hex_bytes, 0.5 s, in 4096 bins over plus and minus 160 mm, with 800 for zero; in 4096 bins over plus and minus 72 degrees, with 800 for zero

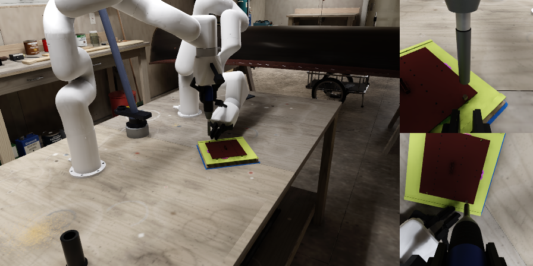R 17 338 1145, 0 100 1, -92 0 -39, 36. L 44 512 1192, -47 44 -77, -85 0 52, 12. Camera 555, -2 39 92, 100 4 0

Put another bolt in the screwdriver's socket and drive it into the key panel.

A6E7CF6F57FB800693C6588981A6D98157CA719DBD
